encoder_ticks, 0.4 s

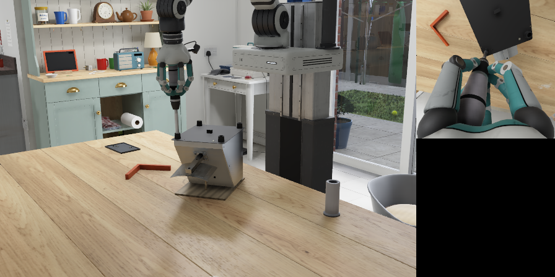R joints -19 34 95 -4 56 -28, 585 169 341, -6 -8 -99, 65 75 -10, 18, tips 0 -31 149, 15 -3 146, 5 7 141, -6 10 142, -18 3 145. Torso joints 835. Base. Camera 1339 1481 571, -54 -81 -24, -83 56 -2
1830,2431,3127,2005,2686,1732,18,0,-31,149,15,-3,146,5,7,141,-6,10,142,-18,3,145,835,0,0,2048

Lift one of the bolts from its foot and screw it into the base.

1820,2414,3153,1988,2659,1497,3,-1,3,131,1,-5,138,-4,-2,133,4,-3,132,7,-17,133,835,0,0,2048
